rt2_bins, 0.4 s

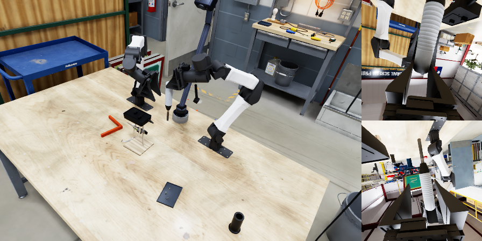R 247 17 273, -24 88 -40, -96 -27 -1, 58. L 222 79 355, 26 -92 -28, 96 28 -2, 36. Camera 1019 725 921, -65 -46 -60, -63 77 9

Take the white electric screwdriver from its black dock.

0 121 144 119 127 130 128 67 128 128 128 128 128 128 167
